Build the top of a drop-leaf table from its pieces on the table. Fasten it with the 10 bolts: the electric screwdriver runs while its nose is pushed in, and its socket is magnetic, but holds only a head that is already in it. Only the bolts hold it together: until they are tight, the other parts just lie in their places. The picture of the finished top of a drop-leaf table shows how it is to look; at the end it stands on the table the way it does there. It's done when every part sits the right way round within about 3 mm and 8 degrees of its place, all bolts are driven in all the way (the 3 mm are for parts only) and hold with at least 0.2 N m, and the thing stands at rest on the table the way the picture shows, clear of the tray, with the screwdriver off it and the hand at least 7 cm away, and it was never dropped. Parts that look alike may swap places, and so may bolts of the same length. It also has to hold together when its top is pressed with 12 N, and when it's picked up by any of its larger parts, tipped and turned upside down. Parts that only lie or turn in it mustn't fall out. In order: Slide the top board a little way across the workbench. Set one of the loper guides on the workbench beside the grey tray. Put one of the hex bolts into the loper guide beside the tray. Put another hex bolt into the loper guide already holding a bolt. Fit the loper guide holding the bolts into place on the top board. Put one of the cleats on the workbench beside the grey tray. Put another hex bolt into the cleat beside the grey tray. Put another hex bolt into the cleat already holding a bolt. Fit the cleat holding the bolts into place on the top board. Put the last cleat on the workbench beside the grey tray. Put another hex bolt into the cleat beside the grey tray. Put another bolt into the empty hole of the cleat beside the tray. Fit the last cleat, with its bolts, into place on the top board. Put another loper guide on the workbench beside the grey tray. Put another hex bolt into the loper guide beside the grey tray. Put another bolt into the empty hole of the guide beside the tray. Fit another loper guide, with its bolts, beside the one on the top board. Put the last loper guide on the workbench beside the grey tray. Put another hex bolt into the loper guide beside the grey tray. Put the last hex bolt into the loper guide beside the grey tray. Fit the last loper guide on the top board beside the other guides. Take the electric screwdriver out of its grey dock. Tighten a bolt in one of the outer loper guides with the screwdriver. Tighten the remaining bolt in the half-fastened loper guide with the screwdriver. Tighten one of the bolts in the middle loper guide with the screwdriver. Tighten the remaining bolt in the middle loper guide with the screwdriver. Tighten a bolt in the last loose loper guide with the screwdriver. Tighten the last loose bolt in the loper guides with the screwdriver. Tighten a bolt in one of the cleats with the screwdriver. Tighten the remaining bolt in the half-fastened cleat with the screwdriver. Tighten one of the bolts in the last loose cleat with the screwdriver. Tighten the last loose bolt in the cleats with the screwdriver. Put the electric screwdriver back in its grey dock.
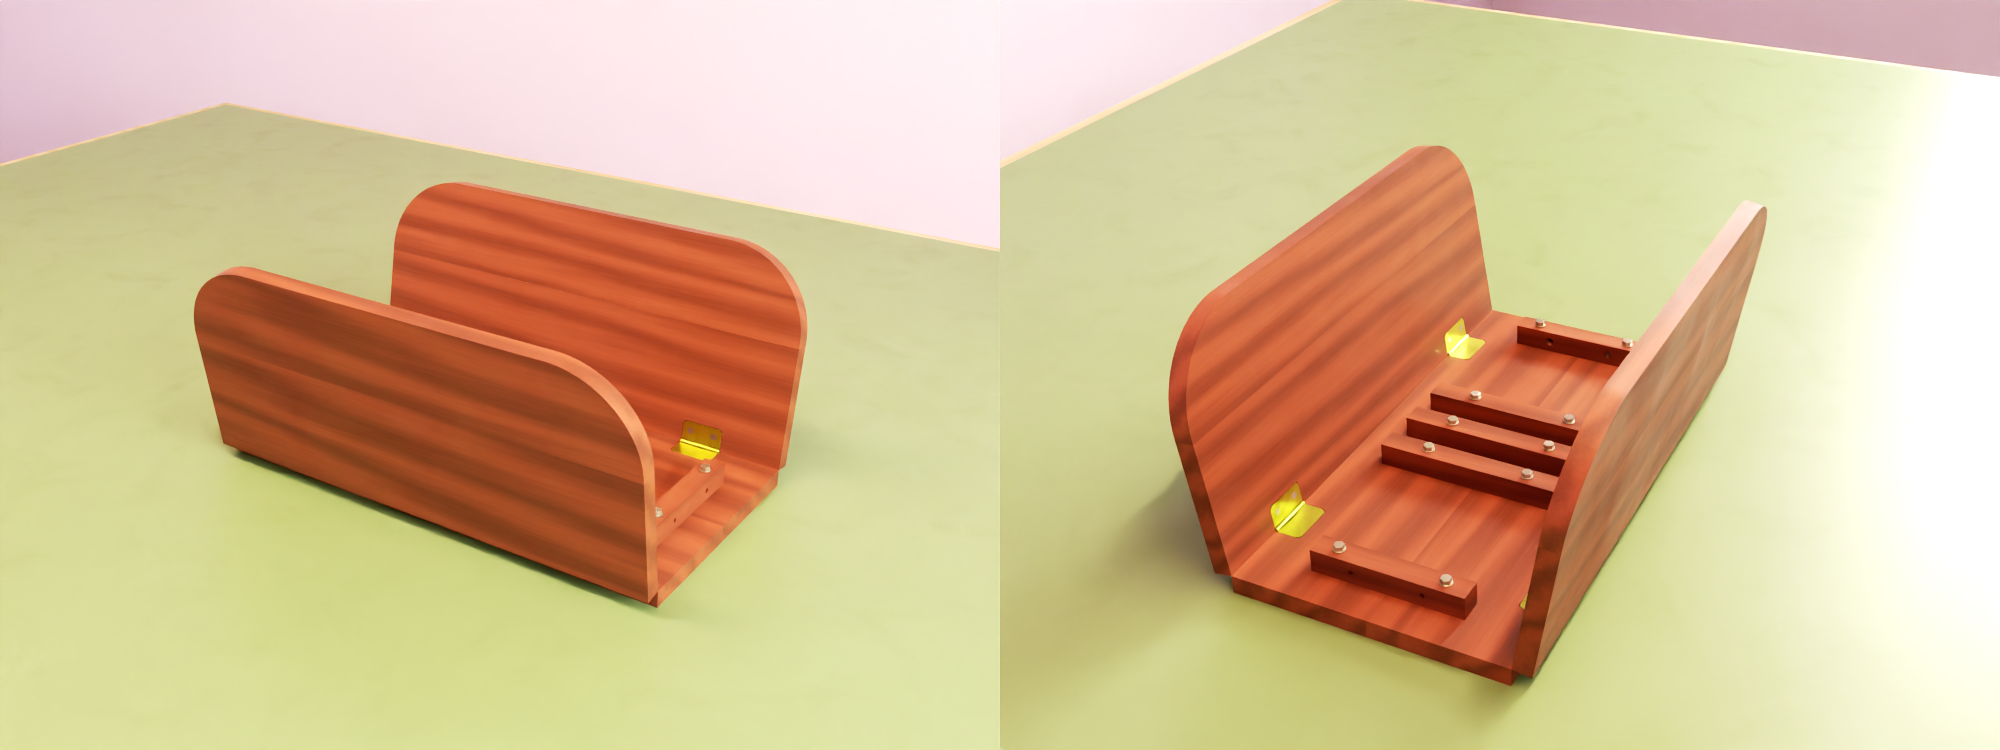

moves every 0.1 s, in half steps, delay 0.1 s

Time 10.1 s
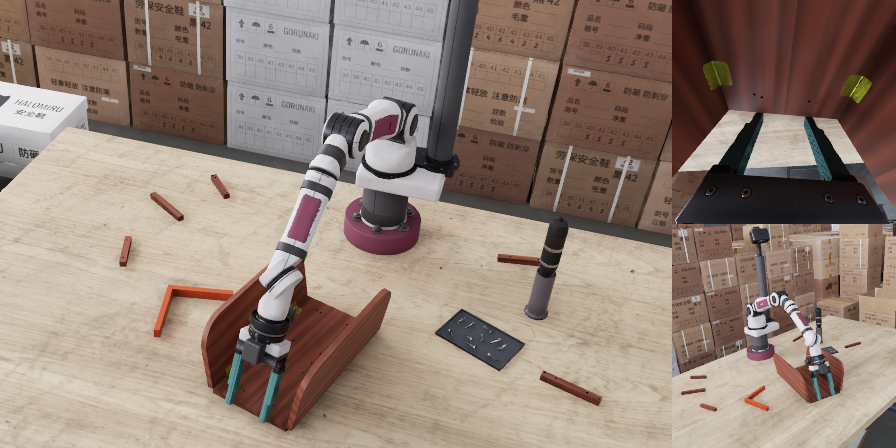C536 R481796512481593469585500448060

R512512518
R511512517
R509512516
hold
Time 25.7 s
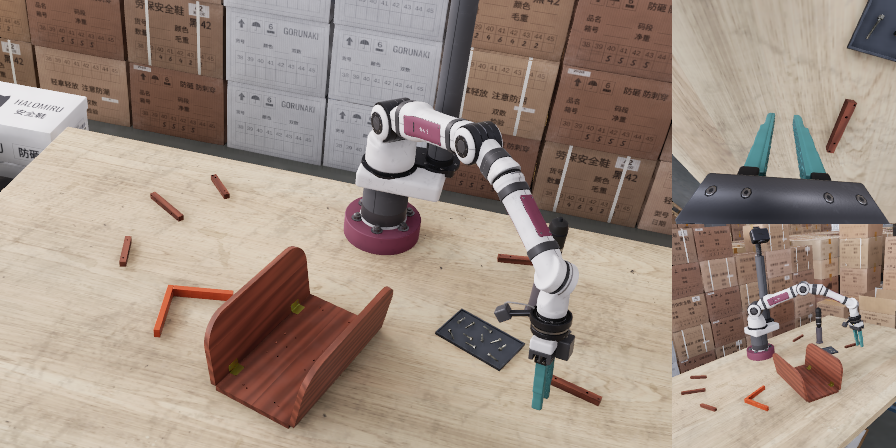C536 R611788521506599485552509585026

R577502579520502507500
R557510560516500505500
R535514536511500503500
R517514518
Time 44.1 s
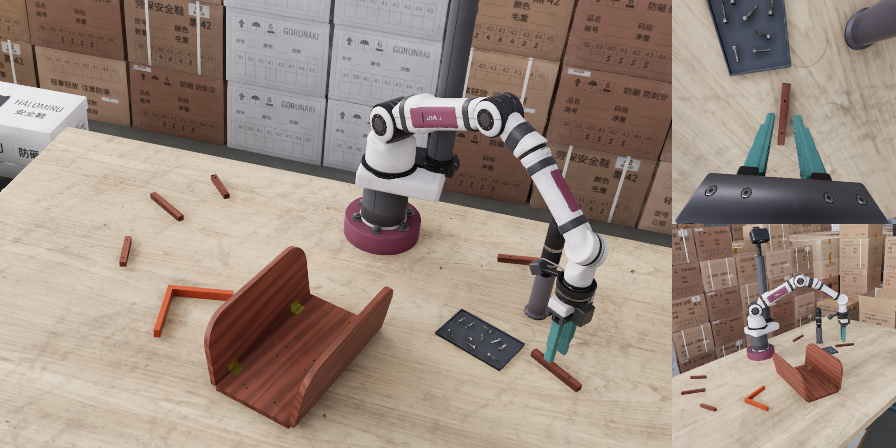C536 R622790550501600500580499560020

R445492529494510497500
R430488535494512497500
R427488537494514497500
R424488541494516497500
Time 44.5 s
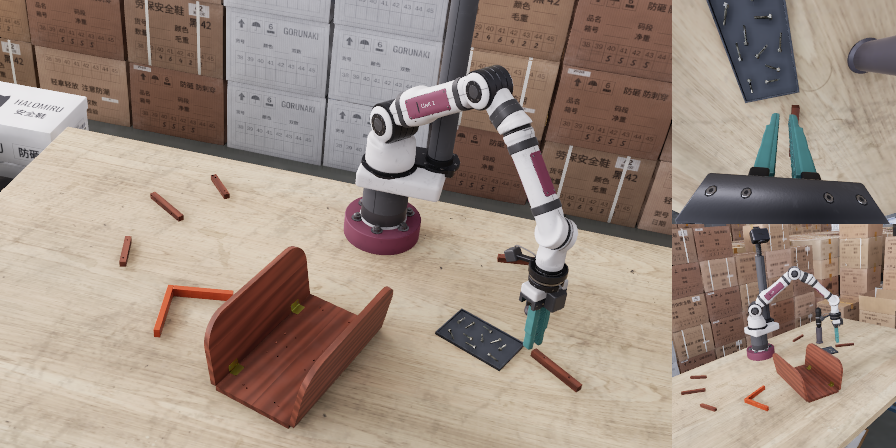C536 R611788556503600495584500554013

R424488541494514497500
R433488536494512497500
R445490529495510498500
R459494522497508499500
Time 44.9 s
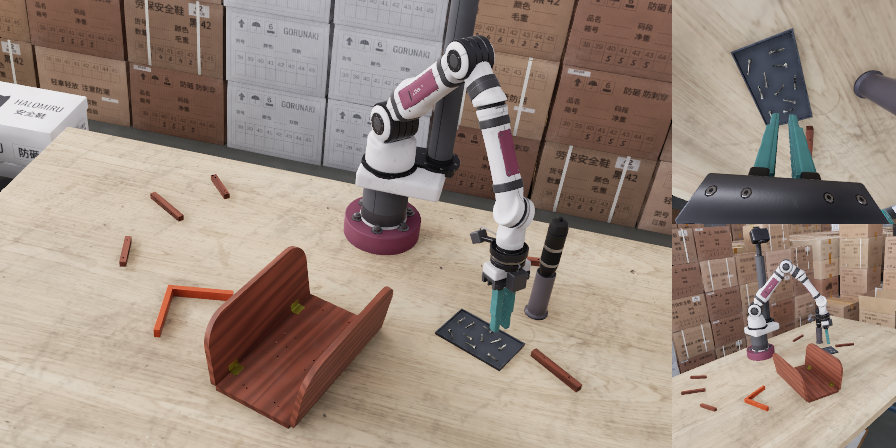C536 R596786563507599489589499546013

R473496512500506500500
R487498505
R495500503
hold
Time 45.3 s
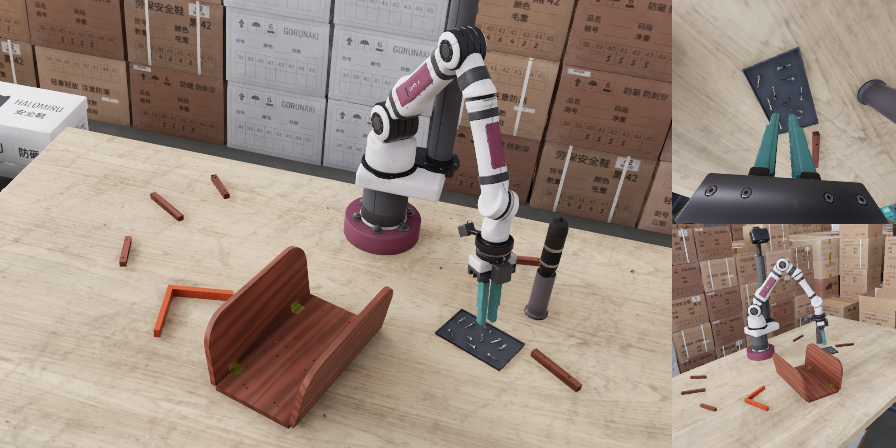C536 R592785565507599488590499543013

hold
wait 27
R503500496
R509500484500502500500
R517500468500508500500
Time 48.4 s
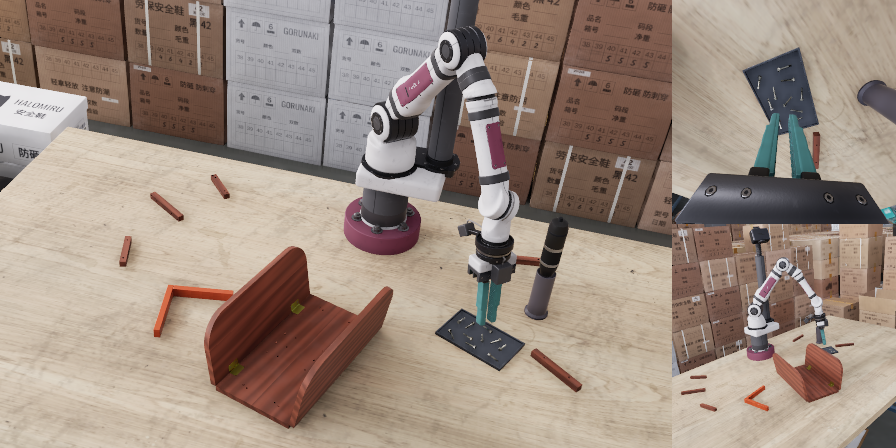C536 R592785565506599488590499543013

R526502452501526502500
R536504444503544501500
R534506450503556501500
R528506464503562501500
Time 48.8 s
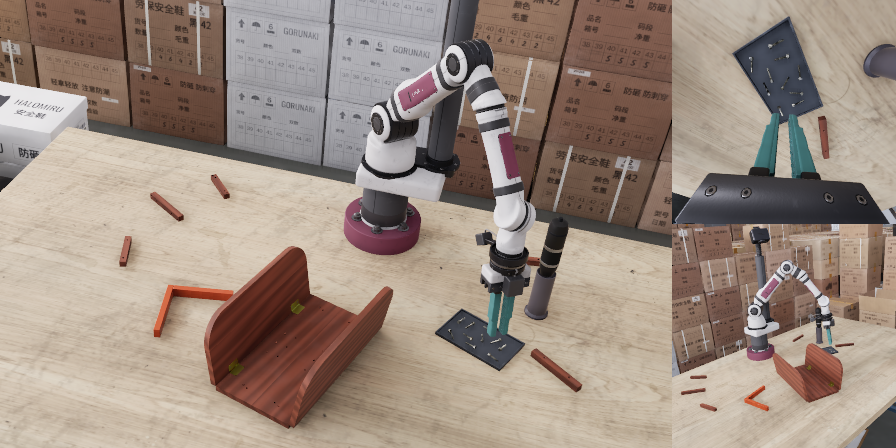C536 R597785556503599489596500527013

R523506476501564502500
R519506485498564501500
R516508491498564501500
R514506497498564501500
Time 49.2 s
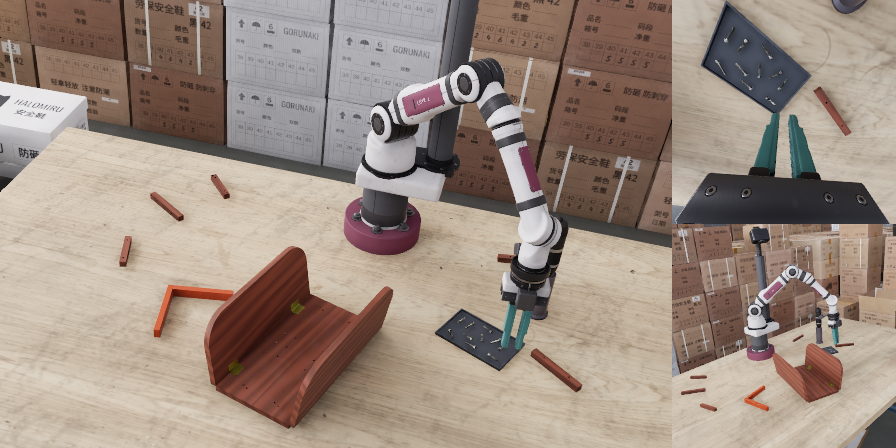C536 R602787550497599490598501482013

R510506502497562504500
R506506506496564505500
R502506512495562503500
R498506522495562503500
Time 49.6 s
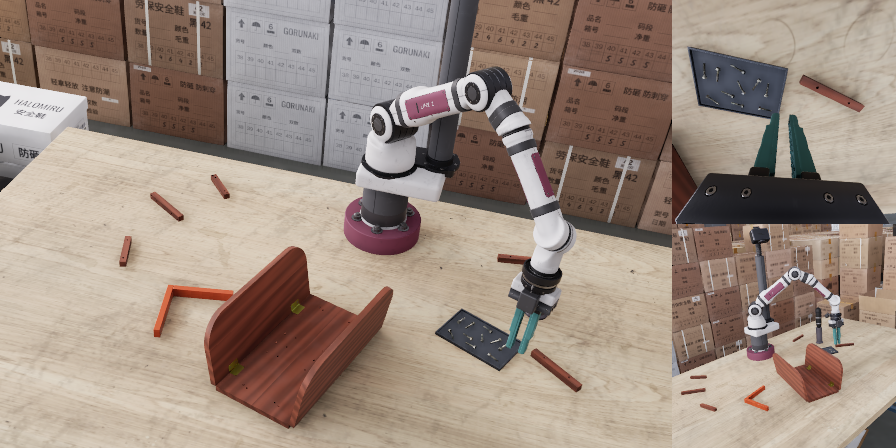C536 R603788550490599491580503440013

R494506531495560503500
R487506539493556504500
R481504544495542503500
R477504546496528502500
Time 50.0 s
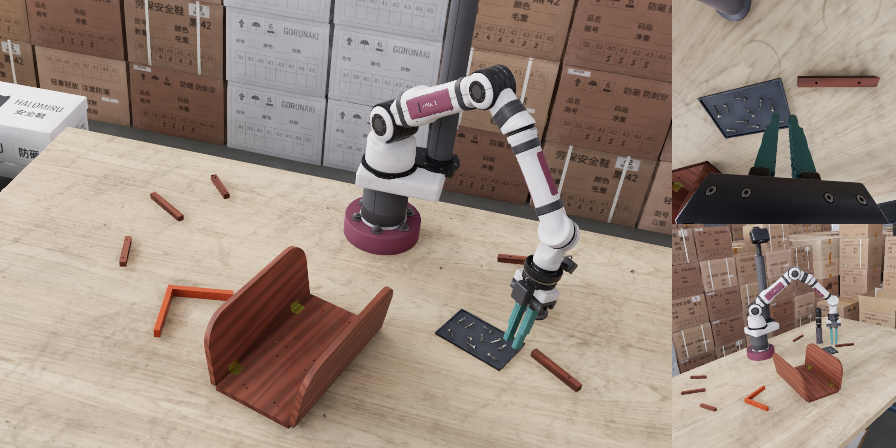C536 R601789556484598493548501412013

R481502537498516501500
R488500525
R495500512
hold
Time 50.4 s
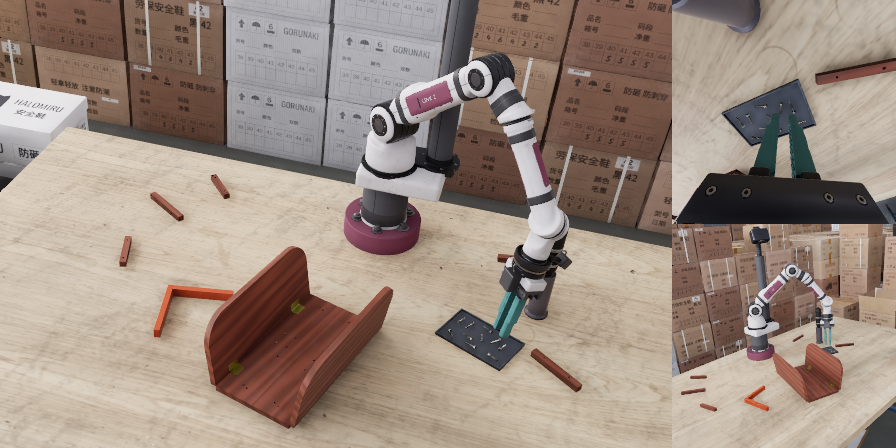C536 R597790564483598492535499406013

hold
hold
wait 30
R500498500
R500486500
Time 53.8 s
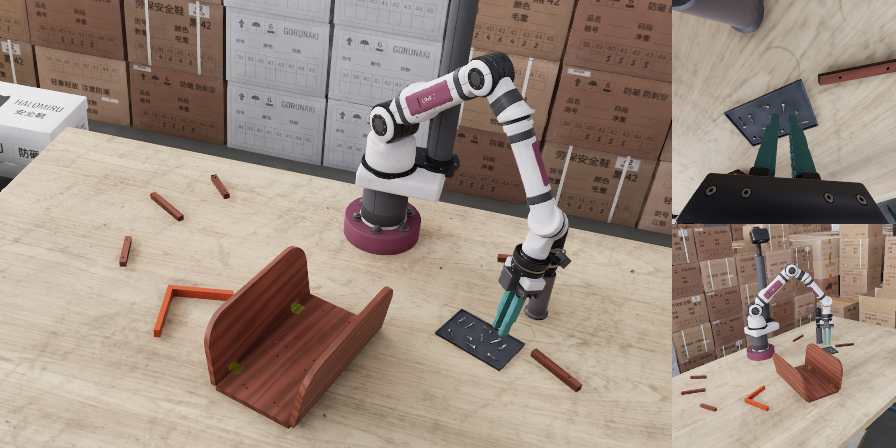C536 R597790564482598493535500407013

R500470500
R500440500
R498412501
R496392502
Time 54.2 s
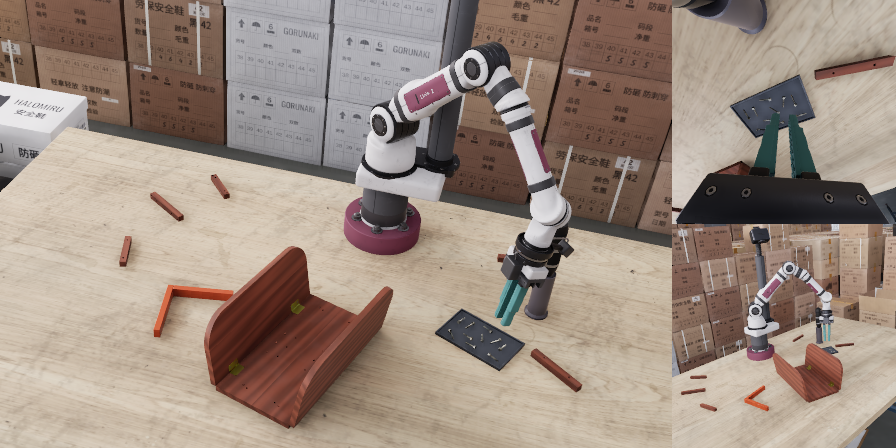C536 R597781564483598493536499407013

R495386503503498501500
R489402508503492501500
R482426517502488499500
R473466526502484499500
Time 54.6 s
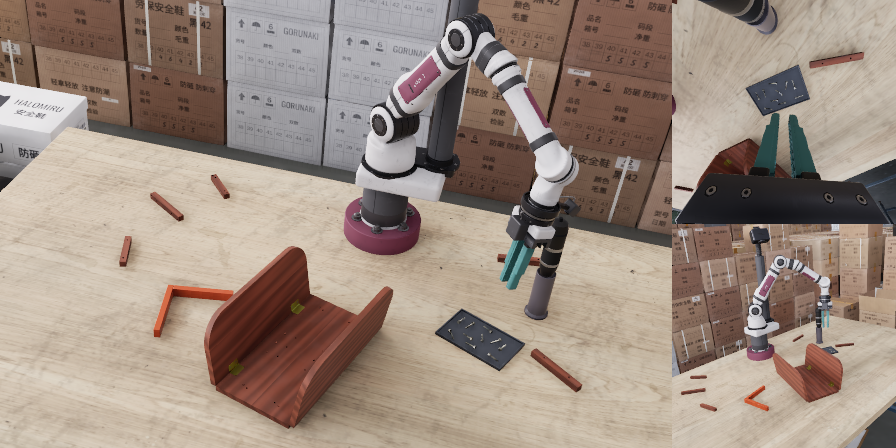C536 R596760566484598493539500408013

R464504531502478499500
R461546532502476499500
R464578531504478498500
R474598523502484499500
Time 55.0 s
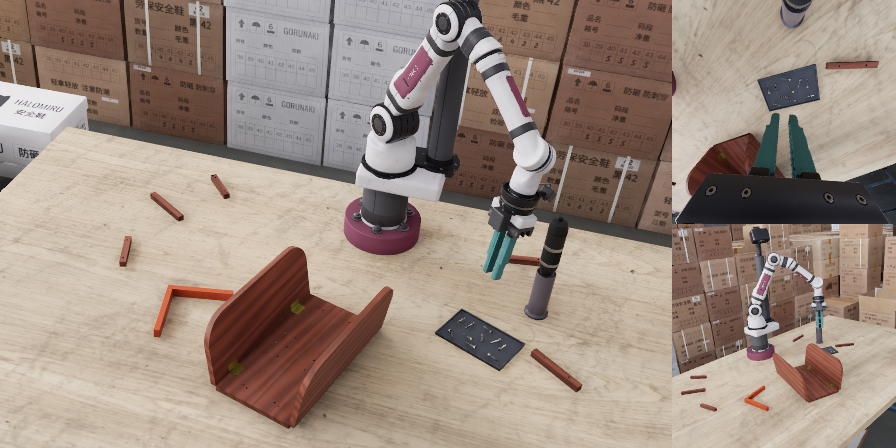C536 R589763572487599491552499415013

R483604514502490499500
R492594506
R497578504500498500500
R501554502
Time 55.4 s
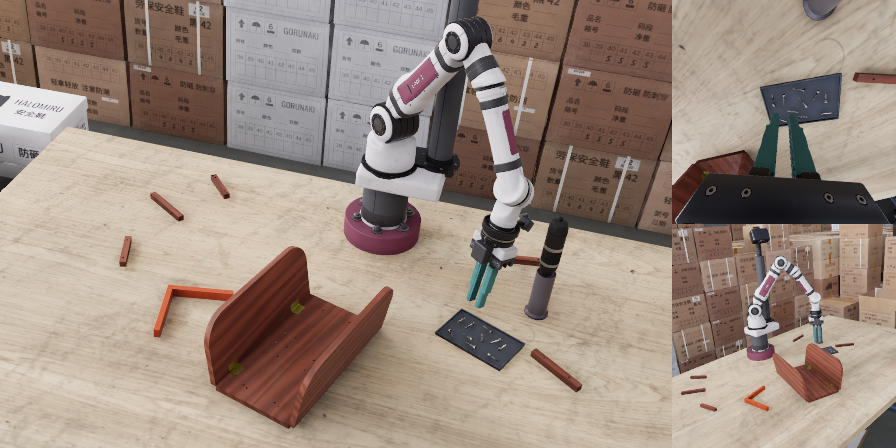C536 R586784574487599492558501418013

R501534502
R500516500
hold
hold
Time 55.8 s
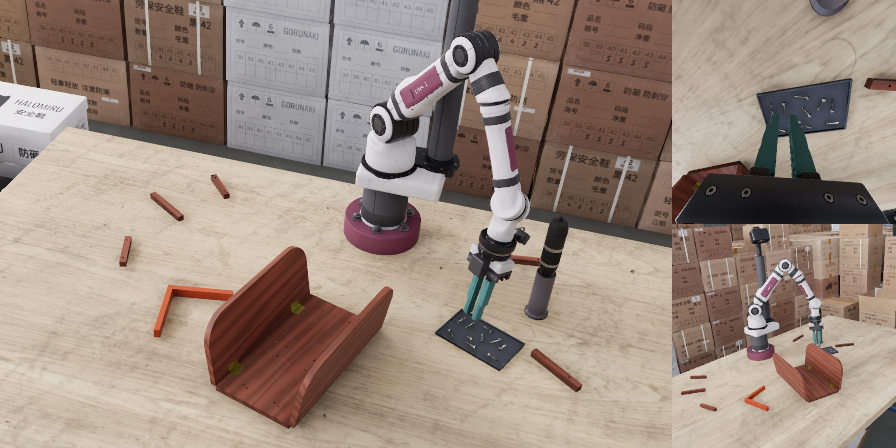C536 R586790575487599491558500418013

hold
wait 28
R503508501497498504500
R505518504493494508500
R506524506492492511500
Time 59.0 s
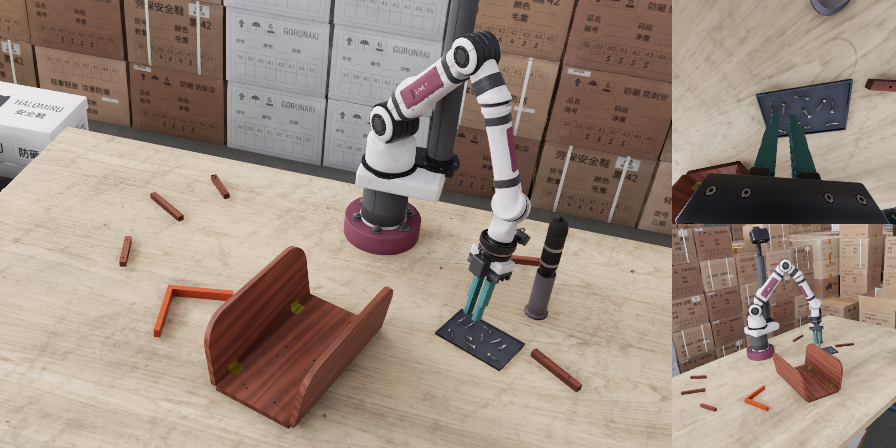C536 R586791575486598490559500419013

R503526505493492508500
R502522504496494505500
R501516502
R501512502
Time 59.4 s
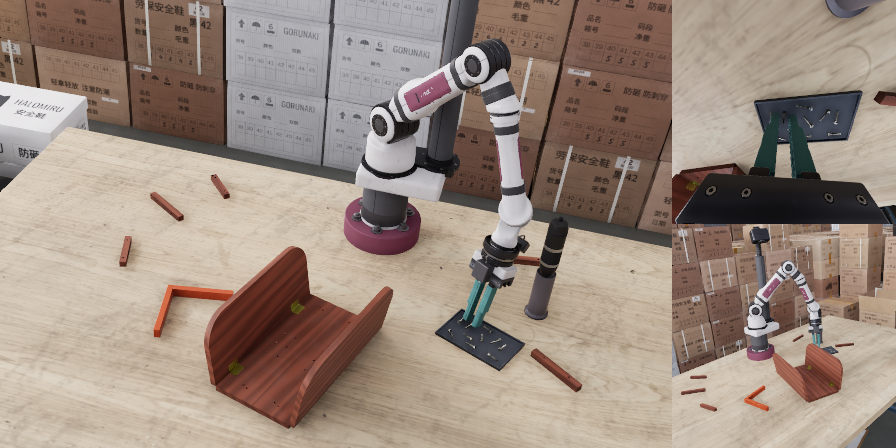C536 R586796576481597485563500422013

R500510500
R500508500
hold
R500504500500500500487
hold
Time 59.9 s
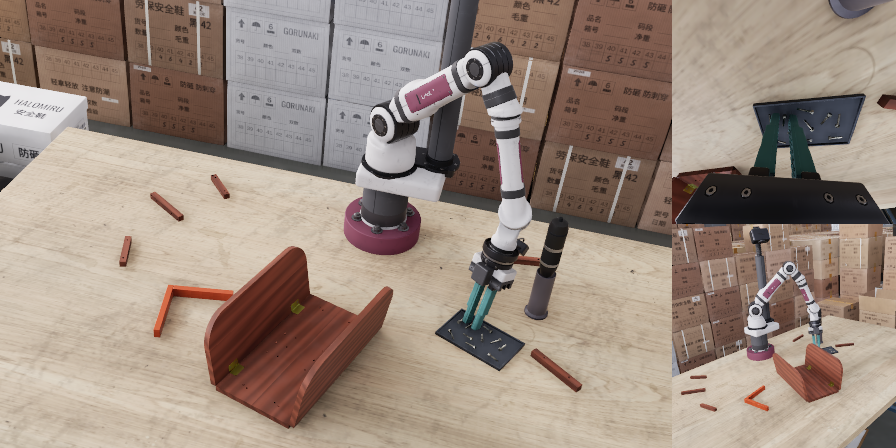C536 R586797576481597485563500422013

hold
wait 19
R498502501
R500498500
R497492506
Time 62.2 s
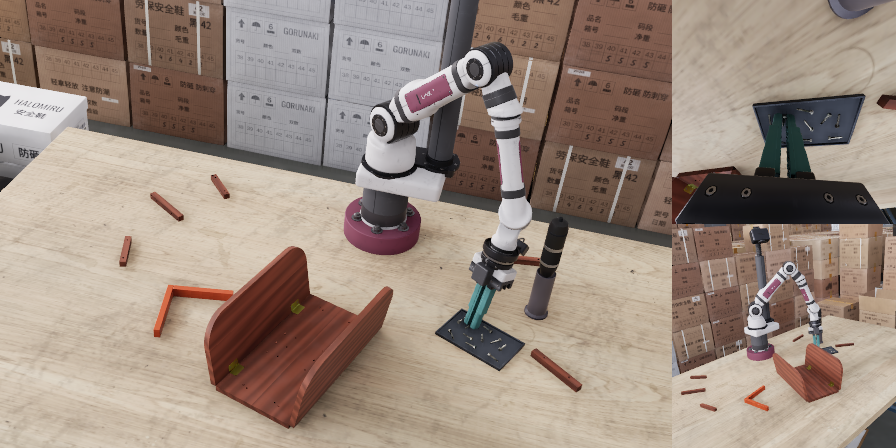C536 R587797576481597485563500422006

R492484518503500496500
R486480528505500493500
R487478532510502485500
R494478526515502478500
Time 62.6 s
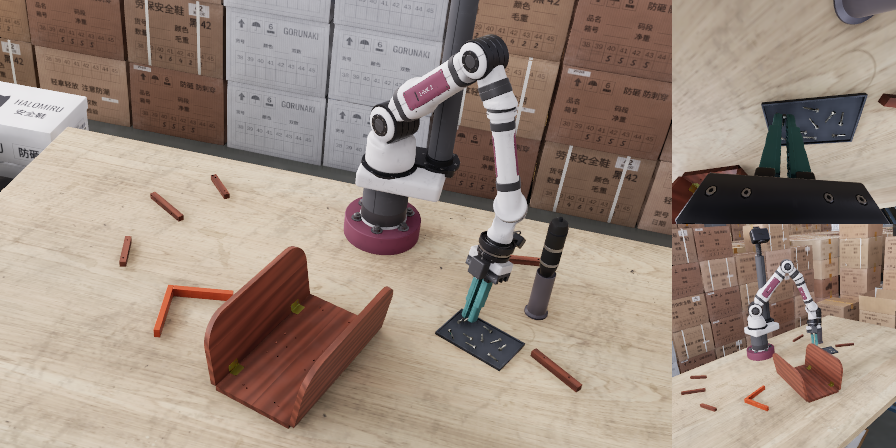C536 R585795579484598486563499422006

R500482516516502475500
R504486507515502478500
R507488501515502478500
R510488497516502475500
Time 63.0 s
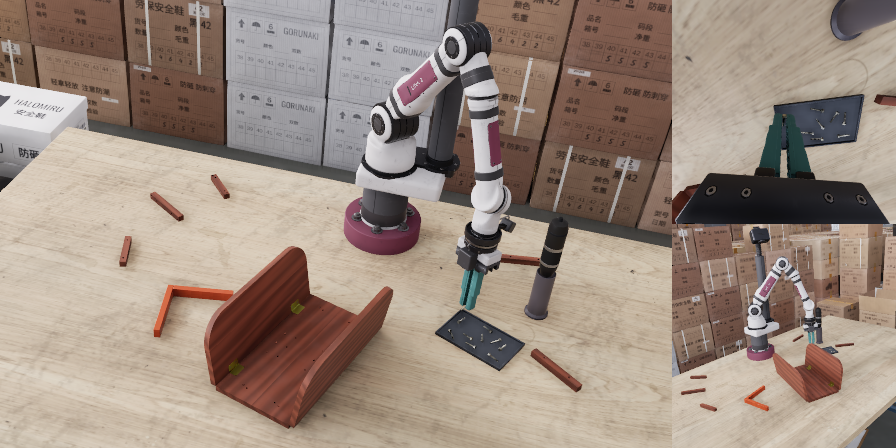C536 R584791583499600496561498421006

R515488494519502472500
R519488490520502469500
R525488484523502463500
R532486479527502458500
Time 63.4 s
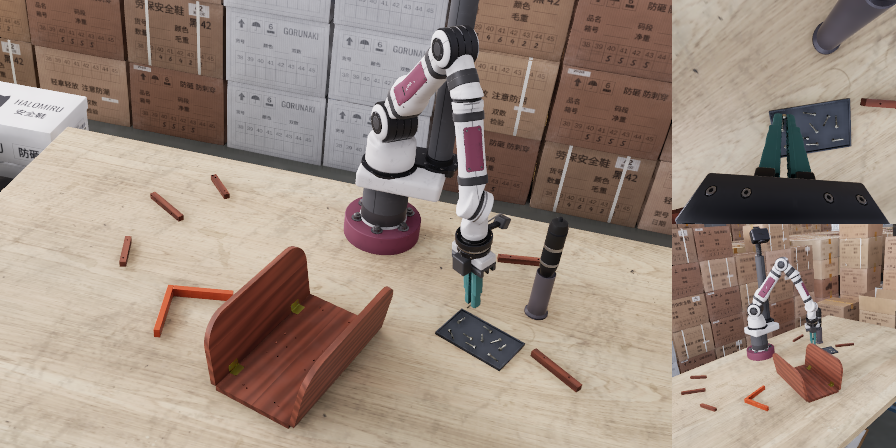C536 R587788582518598510559497419006

R536486474529502453500
R539486468529502453500
R544488463529504453500
R546490459530504454500
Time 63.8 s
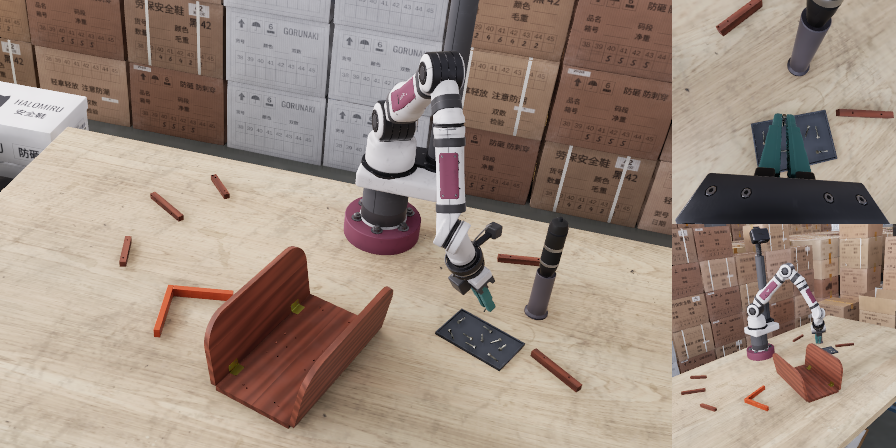C536 R595786576547583528557496418006

R550492457530502454500
R554496453528502455500
R560500447527504458500
R558504444524504464500
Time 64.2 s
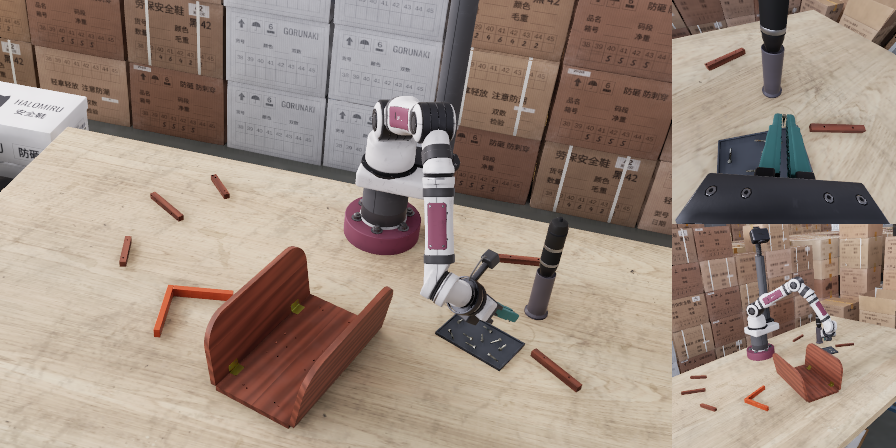C536 R606784567570557543555496416006

R557510445518502474500
R549514451511502483500
R532518467
R516518483
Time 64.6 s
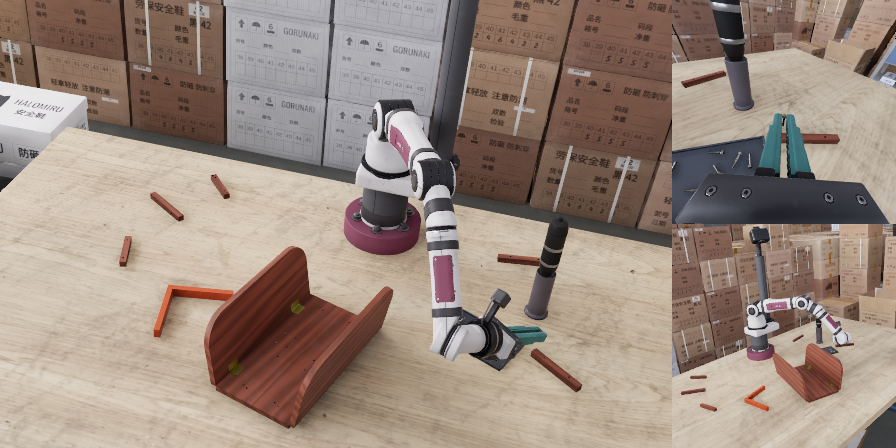C536 R617785556579535550554498416006

R506516494
R502512499
hold
R500502500500500500500
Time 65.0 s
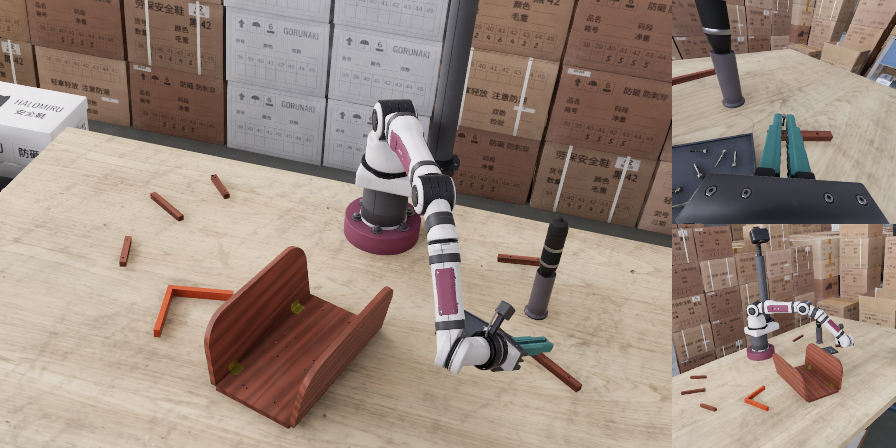C536 R619787554581534549553497415006

hold
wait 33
R502506499
R502510499
R502512499
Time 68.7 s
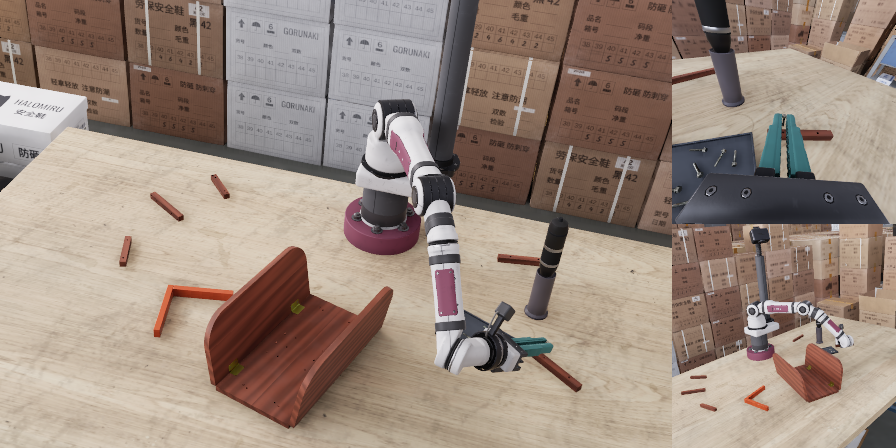C536 R619788554580534549553497415006

R501512497
R501510497
R500508500
R500508500
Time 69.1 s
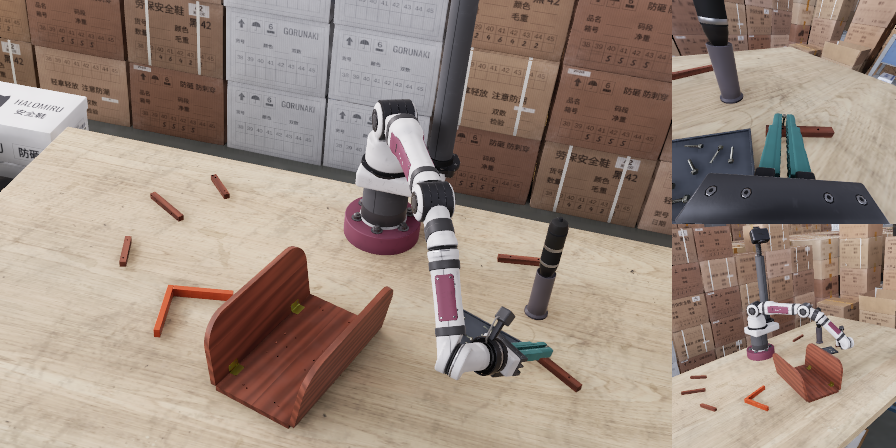C536 R619790553580534549553497415006

R499506498
hold
hold
R502500499
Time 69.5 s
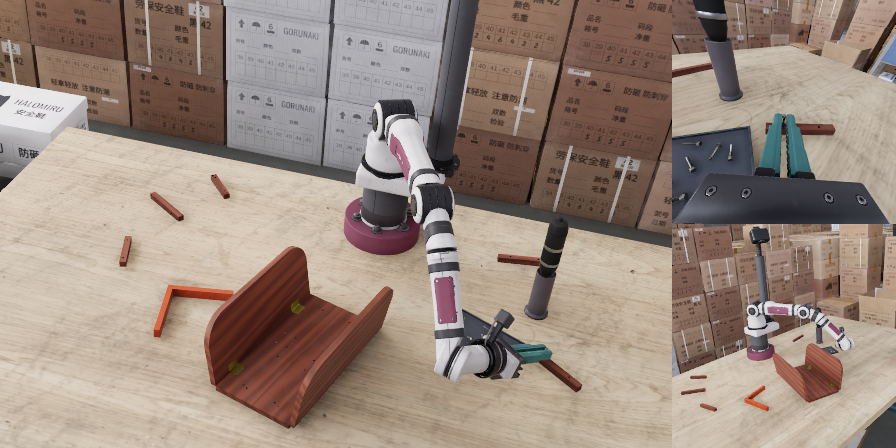C536 R619792553580534549553497415006

R503502501
hold
R501500502
R499500503
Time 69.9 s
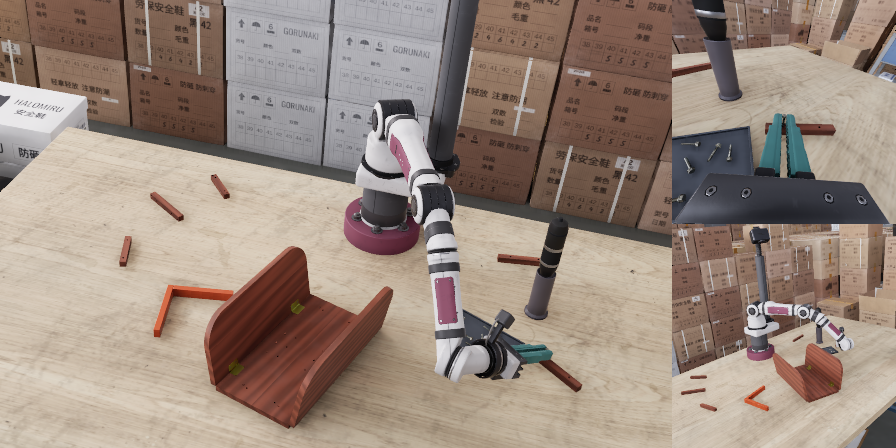C536 R620792553581534549553497415006

hold
hold
R497500499
hold
R499500498
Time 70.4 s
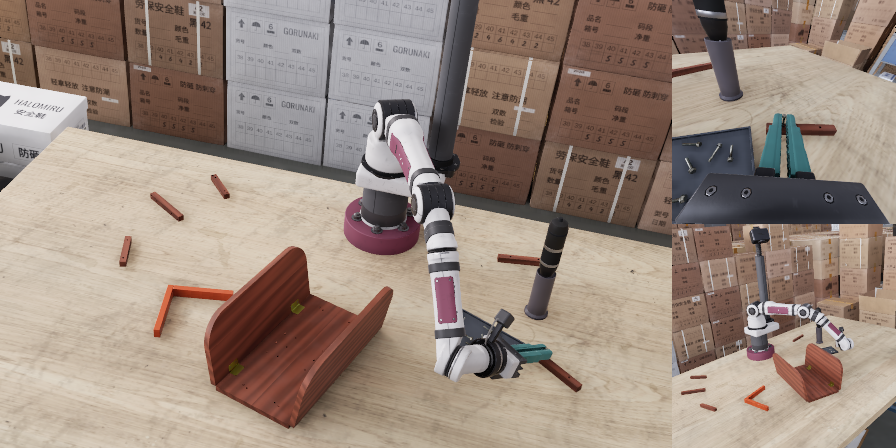C536 R619792554580534549553497415006

R501502497
R502504499
R501506502
R501506502
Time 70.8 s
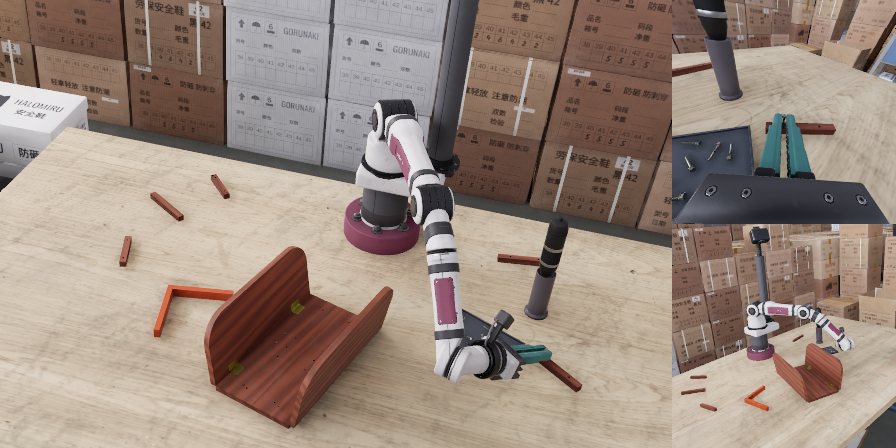C536 R619792553580534549553497415006

R500504500
hold
hold
hold
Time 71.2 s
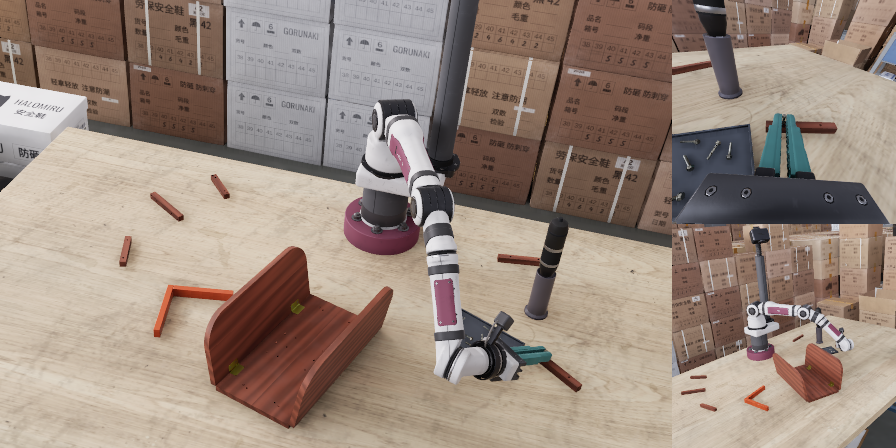C536 R619793553581534549553497415006

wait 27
R500500500500500500514
R500500500500500500507
hold
hold
hold
R500496500
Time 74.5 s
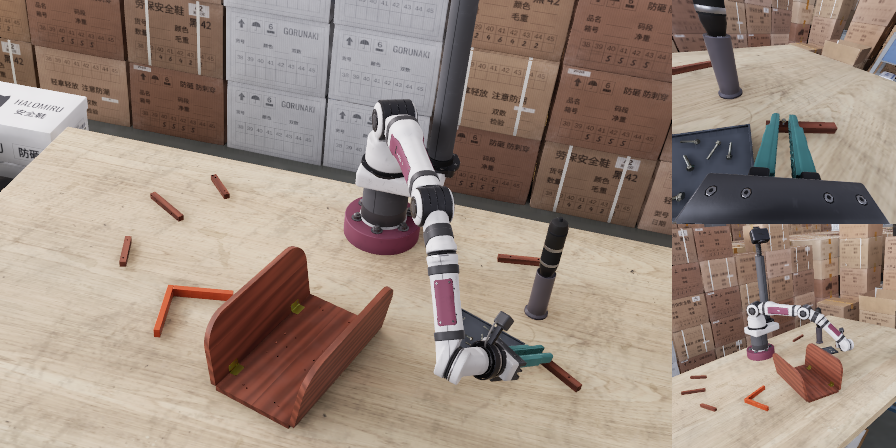C536 R619793553581534549553497415013

R500490500
R499480498498500501500
R497474499491498500500
R489476501471492502500
